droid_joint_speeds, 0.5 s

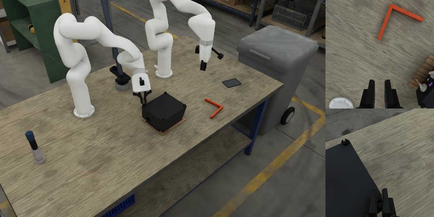R joints 37 -8 24 148 -58 56 133, 357 -90 148, 66 -34 -67, -49 -87 -4, 6. L joints 7 -19 -3 131 -1 67 33, 440 308 259, 2 -1 -100, 49 -87 1, 14. Camera 1377 -847 1172, -57 50 -65, 66 75 1

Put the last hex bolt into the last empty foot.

[0.00, 0.00, 0.00, 0.00, 0.00, 0.00, 0.00, 0.77, 0.00, 0.00, 0.00, 0.00, 0.00, 0.00, 0.00, 0.84]
